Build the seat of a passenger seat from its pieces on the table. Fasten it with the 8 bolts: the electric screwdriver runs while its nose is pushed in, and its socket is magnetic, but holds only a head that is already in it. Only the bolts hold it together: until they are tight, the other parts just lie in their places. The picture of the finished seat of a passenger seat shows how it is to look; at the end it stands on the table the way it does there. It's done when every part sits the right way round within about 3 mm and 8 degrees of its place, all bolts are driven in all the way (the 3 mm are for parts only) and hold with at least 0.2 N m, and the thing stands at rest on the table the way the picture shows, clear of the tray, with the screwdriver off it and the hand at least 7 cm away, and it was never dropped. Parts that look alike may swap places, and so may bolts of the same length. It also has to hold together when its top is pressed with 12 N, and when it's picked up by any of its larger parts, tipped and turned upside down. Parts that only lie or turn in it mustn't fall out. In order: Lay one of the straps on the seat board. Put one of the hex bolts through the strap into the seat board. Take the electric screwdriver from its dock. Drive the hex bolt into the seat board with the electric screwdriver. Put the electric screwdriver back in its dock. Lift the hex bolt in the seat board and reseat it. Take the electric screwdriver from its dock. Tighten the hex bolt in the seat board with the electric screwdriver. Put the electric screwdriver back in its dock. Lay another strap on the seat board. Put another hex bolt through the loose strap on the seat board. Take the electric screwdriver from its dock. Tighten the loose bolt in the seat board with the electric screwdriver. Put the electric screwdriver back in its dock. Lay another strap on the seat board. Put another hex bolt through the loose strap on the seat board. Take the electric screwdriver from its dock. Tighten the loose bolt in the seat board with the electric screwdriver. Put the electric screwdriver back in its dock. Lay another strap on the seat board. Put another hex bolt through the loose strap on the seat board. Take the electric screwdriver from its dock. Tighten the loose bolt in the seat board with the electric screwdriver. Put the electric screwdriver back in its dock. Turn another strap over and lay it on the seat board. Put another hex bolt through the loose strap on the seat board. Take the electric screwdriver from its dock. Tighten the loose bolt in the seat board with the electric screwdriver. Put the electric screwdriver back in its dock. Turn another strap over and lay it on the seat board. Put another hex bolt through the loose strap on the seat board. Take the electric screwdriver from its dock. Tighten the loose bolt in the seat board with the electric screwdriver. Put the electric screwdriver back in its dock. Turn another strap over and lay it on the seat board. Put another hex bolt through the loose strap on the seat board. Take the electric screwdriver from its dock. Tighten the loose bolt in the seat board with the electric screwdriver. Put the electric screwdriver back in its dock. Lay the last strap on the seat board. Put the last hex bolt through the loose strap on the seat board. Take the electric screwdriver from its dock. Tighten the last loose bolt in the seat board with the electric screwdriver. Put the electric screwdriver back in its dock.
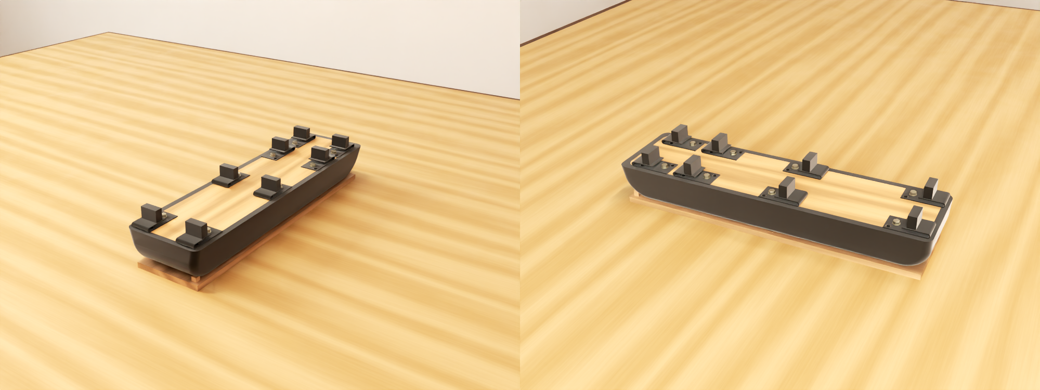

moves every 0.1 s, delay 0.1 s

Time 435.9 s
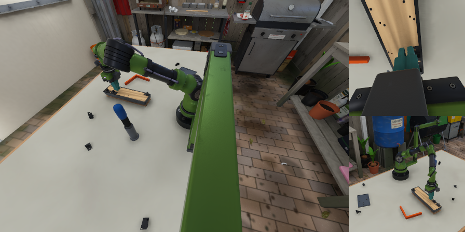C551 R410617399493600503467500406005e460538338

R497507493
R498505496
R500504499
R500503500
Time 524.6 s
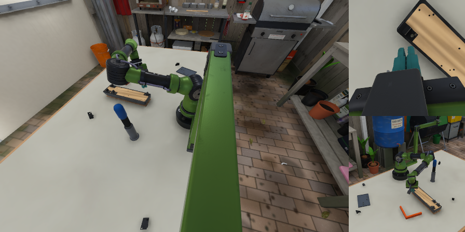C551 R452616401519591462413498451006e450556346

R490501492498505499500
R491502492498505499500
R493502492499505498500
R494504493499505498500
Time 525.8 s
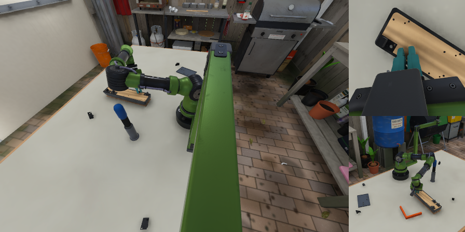C551 R446620395518588457408500462011e449560344

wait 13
R500500500499501499500
R499499500497502499500
R499498501492505498500
R499498502488507497500
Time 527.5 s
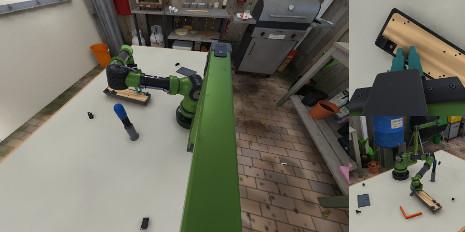C551 R446620395518587455407500463011e449559346

R499498503484509496500e506479541
R499497503481509495500e511475551
R499497504480508494500e515480556
R499498504479506493500e518488559
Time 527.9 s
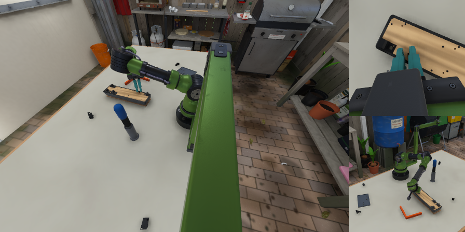C551 R445619396516570431403499476011e454549369

R500498503478504494500e520495559
R500499502479501496500e522502555
R498500501483500497500e520506545
R498500500487501498500
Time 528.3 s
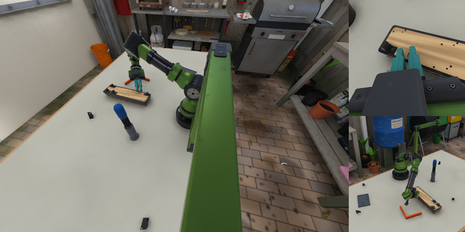C551 R445618398517547413402500481011e461548388

R499500498492501499500e510504519
R500501497
R500500498499500500500
hold
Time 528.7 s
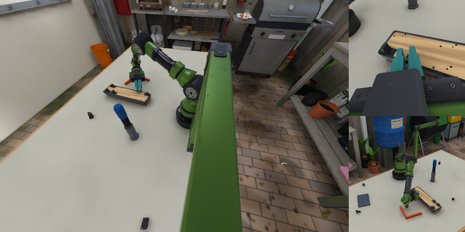C551 R445618397517535408402500482011e466550397

hold
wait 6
R500501500500500500497
hold
R500500500500500500505
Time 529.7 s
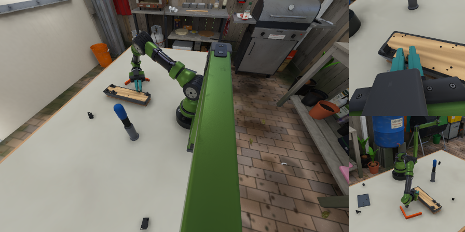C551 R445618397517535408402500482011e466550397

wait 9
R500500500500500500497
hold
hold
hold
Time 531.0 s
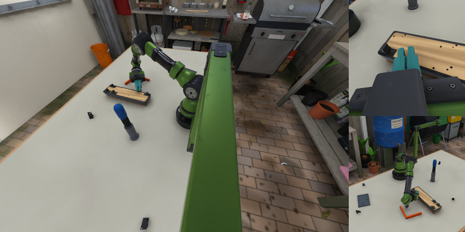C551 R445618397517535408402500482006e466550397

hold
hold
hold
R500500500500500500504
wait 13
R500499500500500500490
R500496500e504496503
R499494501501499501500
R494493502504499504500e504490498
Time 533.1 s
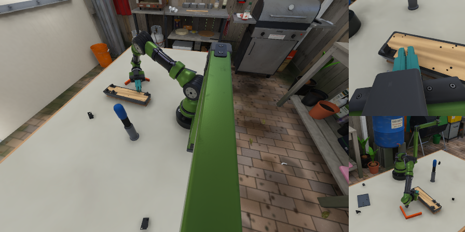C551 R445618397517534408402500481005e466550398

R488494502508498507500
R483495504512496511500
R479495506516495514500
R474496507520493517500
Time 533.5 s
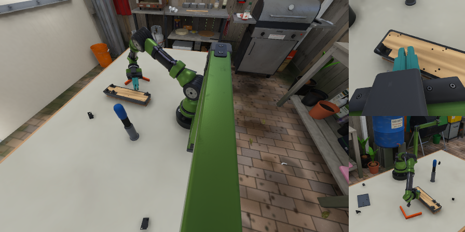C551 R440615398517546413403492477005e466545394

R469497508523491519500
R468497508524489518500
R469497506524487517500
R468498506525486516500
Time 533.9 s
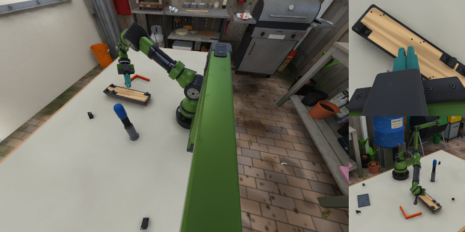C551 R426613402510578439413477456005e462538378

R468499507525486515500
R468500507525485513500
R470501507525485512500
R473503507523486509500
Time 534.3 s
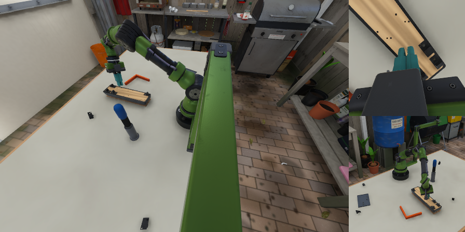C551 R414613404503595469428480433005e461535367

R478504507520488507500
R482504505516491505500
R487503504512493503500
R493504502507496501500
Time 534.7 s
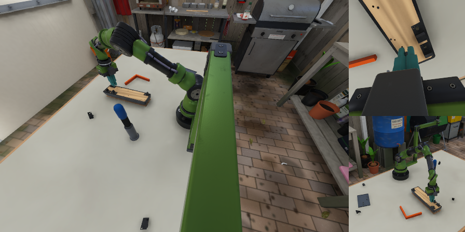C551 R403614407495600498443496418005e461534357

R497505501503498501500
hold
R500501500
hold
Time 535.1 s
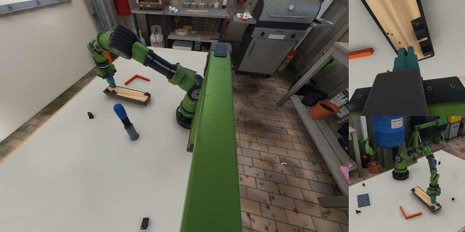C551 R401615408493600505447500415005e460535355

hold
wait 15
R500502501
R500504503
R501507505
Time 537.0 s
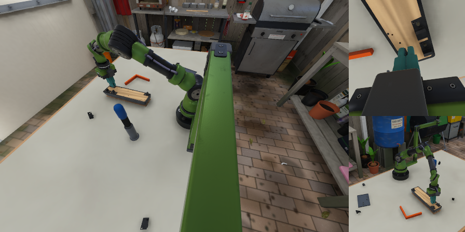C551 R401616408493600505447500415005e460535355

R502508506
R502508505
R501506503
R500504500
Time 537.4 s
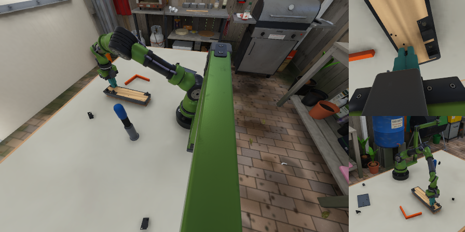C551 R402619410493600505447500415005e459537357

R500502499
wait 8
R500500499
R500498499
R500498501
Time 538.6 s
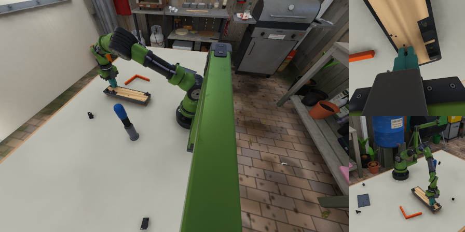C551 R402620410493600505447500415005e459537357

R500499502
R500500503
R500501502
hold
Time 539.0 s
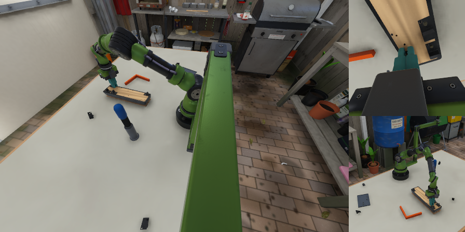C551 R402619411493600505447500415005e459537357

R500501501
R500501501
R500502501
hold
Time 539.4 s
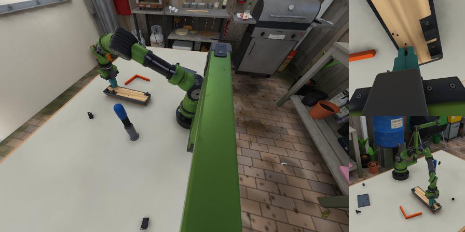C551 R402620411493600505447500415005e459537358

hold
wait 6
R501501499
R501502499
R500502500
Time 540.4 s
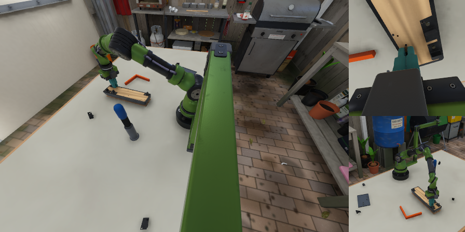C551 R402620411493600505447500415005e459537358

R500502500
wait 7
R500500500
R500499501
R499499501
R499500500
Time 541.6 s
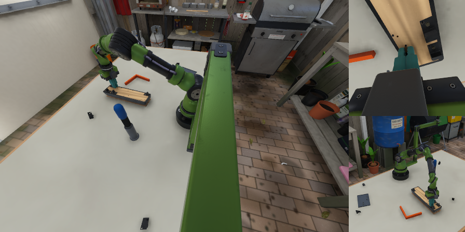C551 R402620411493600505447500415005e458537358

hold
R500501500
R500502500
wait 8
R500500500
R500499500
hold
R501499501
R501500500
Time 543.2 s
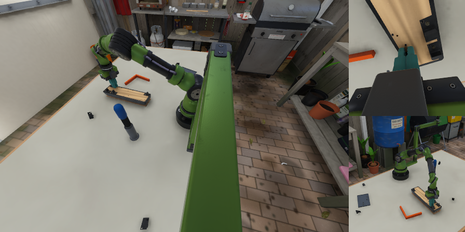C551 R402620411493600505447500415005e458537358

R500501500
R499502500
hold
hold
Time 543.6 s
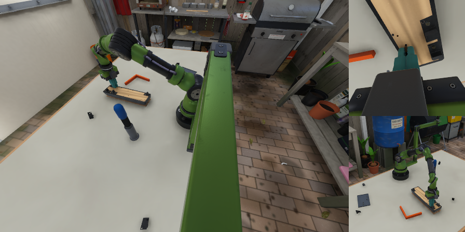C551 R402621411493600505447500415005e458538358

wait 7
R500500500
hold
R501499500
hold
hold
R500501500
R500502500
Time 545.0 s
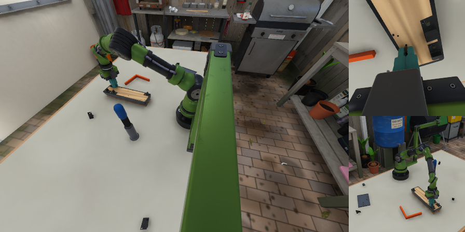C551 R402620411493600505447500415005e458537358

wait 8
R500500500
R500499500
hold
R499499499
R499500499
hold
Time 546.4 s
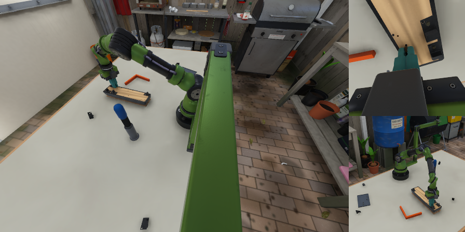C551 R402620411493600505447500415005e458537358

R499502500
R499502501
hold
hold
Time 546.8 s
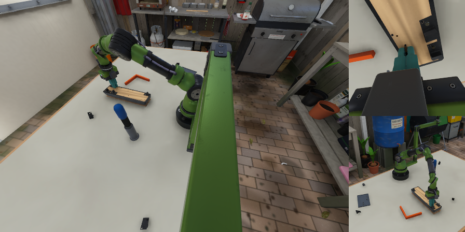C551 R402621411493600504447500415005e458538358

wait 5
R499501500
R499500500
R500499500
hold
hold
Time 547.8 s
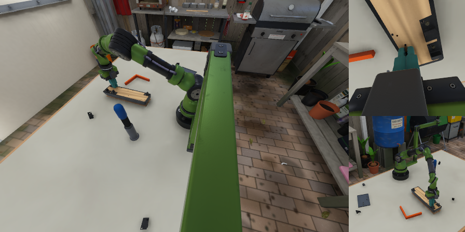C551 R402620411493600505447500415005e458537358

hold
R500501500
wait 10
R500499500
hold
hold
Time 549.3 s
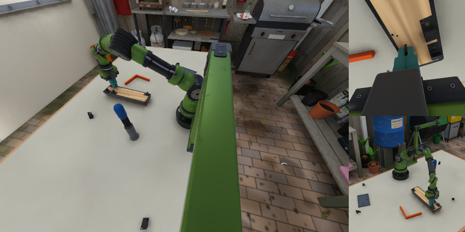C551 R402621411493600505447500415005e458538358

hold
R499501500
hold
R500501500
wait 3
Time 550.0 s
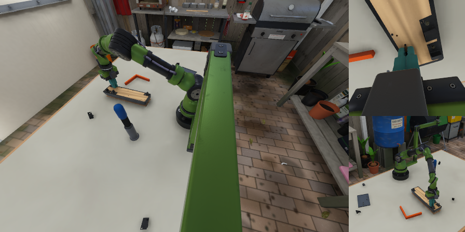C551 R402621411493600505447500415005e458538358

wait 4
R500500500
R500498500
R501495499
R501493499
R500493499
R499493500
